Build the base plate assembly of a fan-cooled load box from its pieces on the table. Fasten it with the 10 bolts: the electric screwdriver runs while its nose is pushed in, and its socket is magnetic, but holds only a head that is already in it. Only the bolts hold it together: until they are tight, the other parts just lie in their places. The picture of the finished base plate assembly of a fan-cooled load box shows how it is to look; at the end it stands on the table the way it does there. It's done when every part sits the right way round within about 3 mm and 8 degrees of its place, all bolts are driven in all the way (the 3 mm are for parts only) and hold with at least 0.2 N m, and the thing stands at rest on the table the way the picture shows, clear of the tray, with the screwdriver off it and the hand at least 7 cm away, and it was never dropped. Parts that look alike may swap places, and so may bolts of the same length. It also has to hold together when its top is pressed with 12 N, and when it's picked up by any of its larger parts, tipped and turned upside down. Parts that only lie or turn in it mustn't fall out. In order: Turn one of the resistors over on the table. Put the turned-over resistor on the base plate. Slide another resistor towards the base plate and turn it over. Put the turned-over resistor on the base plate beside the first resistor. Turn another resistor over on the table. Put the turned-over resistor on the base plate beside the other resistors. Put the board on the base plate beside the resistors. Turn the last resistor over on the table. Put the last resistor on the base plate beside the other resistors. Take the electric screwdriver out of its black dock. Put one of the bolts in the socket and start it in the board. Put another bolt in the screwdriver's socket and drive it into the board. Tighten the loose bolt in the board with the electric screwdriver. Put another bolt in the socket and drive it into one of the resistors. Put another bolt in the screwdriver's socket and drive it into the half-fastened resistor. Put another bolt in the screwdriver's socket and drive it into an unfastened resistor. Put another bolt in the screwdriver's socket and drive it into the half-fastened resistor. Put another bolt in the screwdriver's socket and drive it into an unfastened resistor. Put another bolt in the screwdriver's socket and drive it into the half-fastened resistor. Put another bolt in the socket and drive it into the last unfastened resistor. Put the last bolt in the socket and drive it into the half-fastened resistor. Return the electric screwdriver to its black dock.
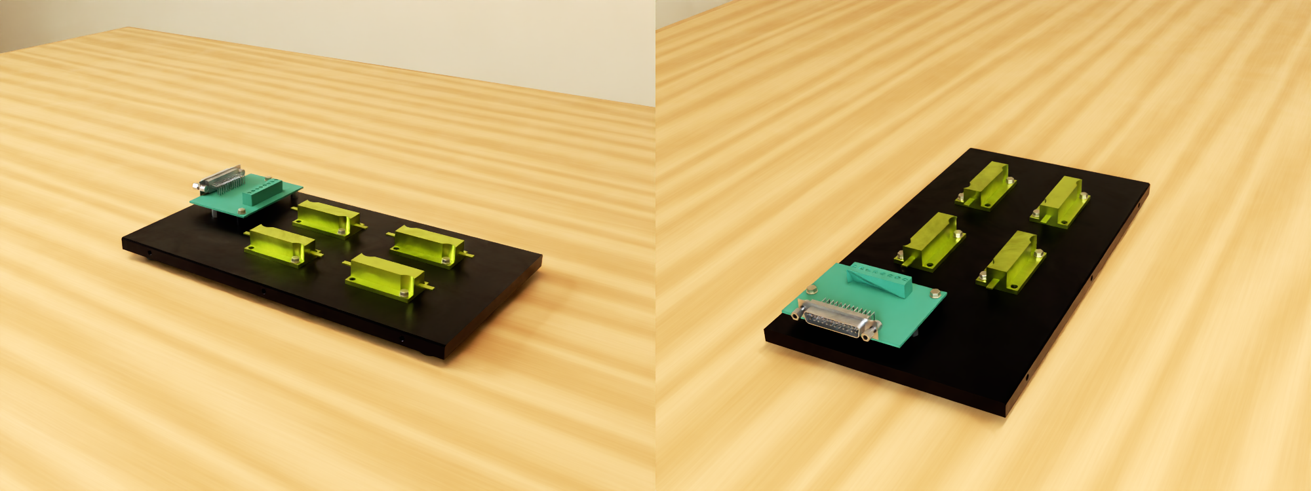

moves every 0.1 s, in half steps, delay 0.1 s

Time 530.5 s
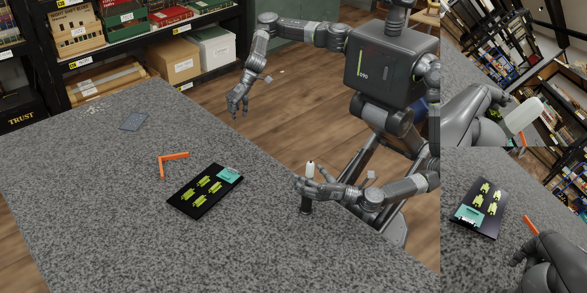C538 R509745617500600499420499439014t516526626i517566627m506544570r490540562l479539557e546687709 L564745525440490580578514560096t515512623i521394624m504394625r487393622l472396602e683754530

Rt501507496i501495495m500500497r500500497l500500498 L475492535e483502505
Rt501510495i501491494m500500497r500500497l500500498 L482496525
Rt500500499i500502499m500500497l500500498 L489498518
Rt500504498i500499498m500500497r500501497l500501498 L492498513
Rt499496501i499506501m500500497l500501498 L494498511
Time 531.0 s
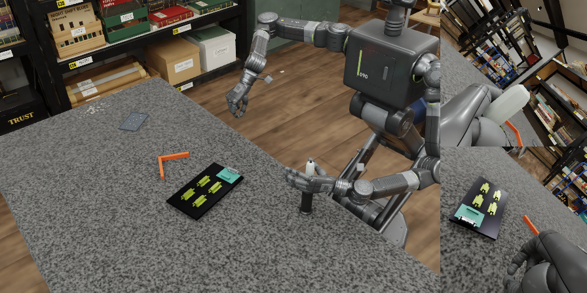C538 R509745617500600499420499439000t517538621i518556621m506544566r490540558l479540553e546687709 L559744532440490580578515560096t515512623i521394624m504394625r487393622l472396602e679755533

Rt500503499i500498498m500500497 L497496509
Rt500503498i500497498m500501498r499501499l500501499 L499498504
Rt501505498 L500498502
Rr499502499
Rt500499500i500501500l499501499
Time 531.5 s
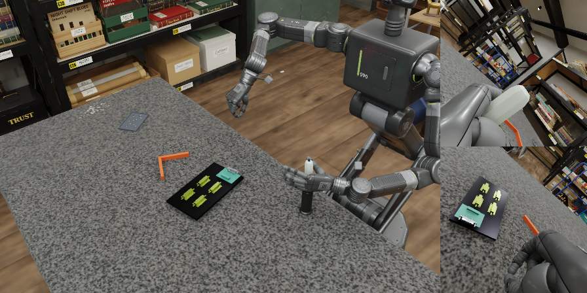C538 R509745617500600499420499439000t517541619i518554619m506545562r490542556l479541551e546687709 L558743534440490580578515560096t515512623i521394624m504394625r487393622l472396602e678755533

Rt500495501i500505501m500501499
Rt500500499i500501500m500501500
Rt500502499i500498499
hold
hold
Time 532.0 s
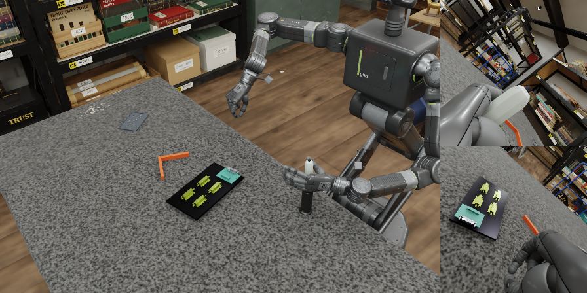C538 R509745617500600499420499439000t517541619i518555618m506546562r489543556l477542550e546687709 L558743534440490580578515560096t515512623i521394624m504394625r487393622l472396602e679755533

hold
Rt502507489i503491481l501500501
Rt502509476i504491476
Rt502507476i502493480
Rt500489495i496509501m500498507r501498506l501498505
Rt500497501i498502505m500498512r501497510l501497508
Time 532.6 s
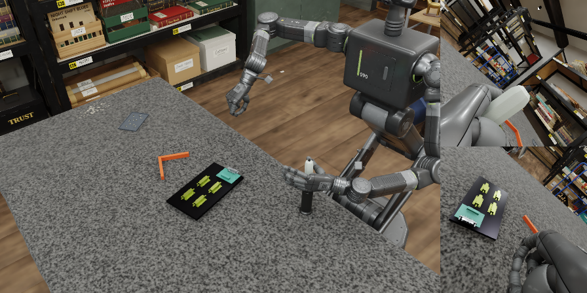C538 R509745617500600499420499439000t518542603i520553601m506546562r489543556l478542551e546687709 L558743534440490580578515560096t515512623i521394624m504394625r487393622l472396602e679755533

Rt499495503i498506507
Rt500498502
Rt500498501l500500502
hold
hold
hold
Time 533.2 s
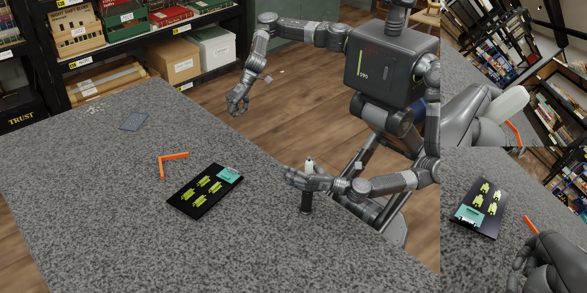C538 R509745617500600499420499439001t518535607i518559608m506544574r490540566l479539560e546687709 L558743534440490580578515560096t515512623i521394624m504394625r487393622l472396602e679755533

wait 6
Lt500499500i500504501
Lt505485504i500529502m500513501r500506501
Lt513460502i500560483m501549486r501533499l501517507
Lt515437489i499561453m501563460r502567471l505551501
Lt512443481i499533439m501549441r503562444l507567474
Lt507462479m501520453r502534440l505548449
Lt504481485i501496481r500506466l501518452
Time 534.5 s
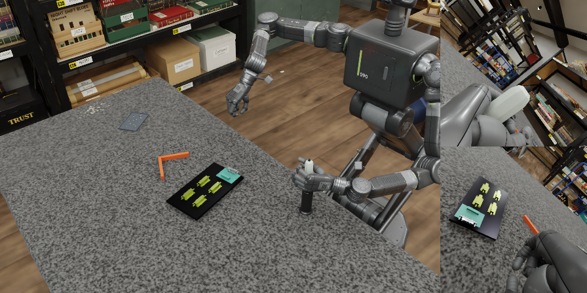C538 R509745617500600499420499439001t518535607i518559608m506544574r490540566l479539560e546687709 L558743534440490580578515560000t531455618i520462583m505457589r489458596l477445603e679755533

Lt501494493i500496493m500499492r500499491
Lt501496496i500496494m500499493r500499494l501497489
Lt500496498i500496493m500498492r501499493l501497492
Lt499496497i500496493r500498493l501497491
Lt500497498i500495492m500497492r500497492l501496490
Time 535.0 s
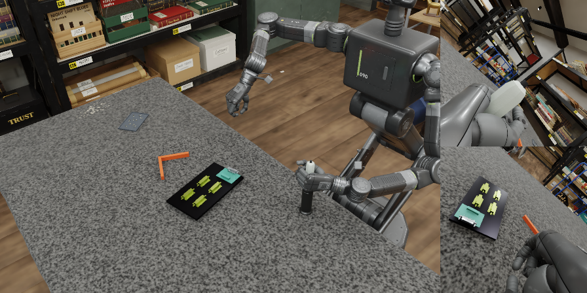C538 R509745617500600499420499439001t518535607i518559608m506544574r490540566l479539560e546687709 L557743534440490580578515561000t534439605i520461568m506462569r490465566l478466563e678755533

Lt500497497m500497491r500497492l501495490
Li501494492r500496491l501494489
L504496497i501493492m500496491r500496491
L504492497m500495491r500495490l500493488
L504482497i500492492m499494490
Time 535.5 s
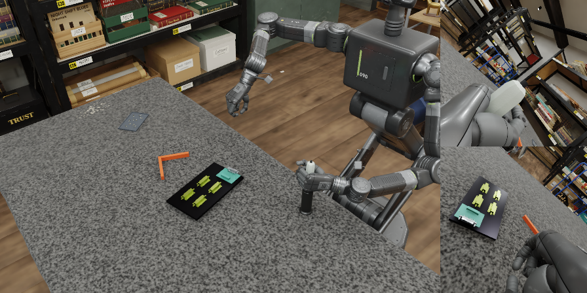C538 R509745617500600499420499439001t518535607i518559608m506544574r490540566l479539560e546687709 L557743534440490580578515561000t534437603i520462567m506463568r491466564l478467562e678755533

L505470495r499494490l500493488
L504444499i501491492r499493490l501493488
L504420501m500493490l500491487
L504404499m500492490
L507406495e509446434
